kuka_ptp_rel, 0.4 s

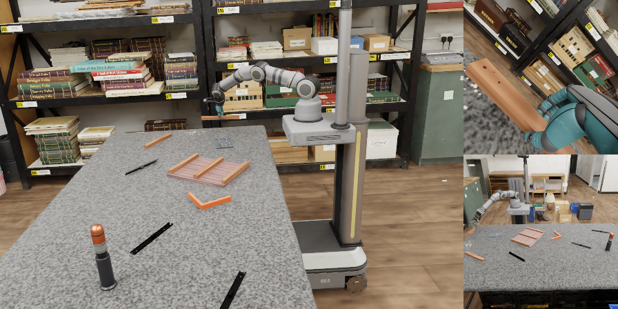R joints 27 67 -14 52 -28 49 82, 512 -404 99, -1 0 -100, -11 -99 0, 21, tips 12 23 104, 18 56 105, 3 56 105. Torso joints 572. Base. Camera 440 1897 743, 1 -93 -36, -100 2 -6

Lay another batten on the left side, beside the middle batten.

PTP_REL {A1 -3.77, A2 -10.10, A3 -0.47, A4 19.72, A5 -5.44, A6 -16.09, A7 -4.18}
GRIP(6.0)
